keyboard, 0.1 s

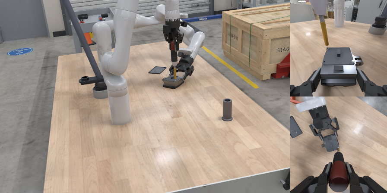R 107 511 1732, 0 100 -1, 64 0 -77, 33. L 122 719 1817, -51 46 -72, -82 0 58, 77. Camera 753, -4 41 91, 100 9 0

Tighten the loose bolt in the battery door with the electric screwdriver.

R> x9 L> x10
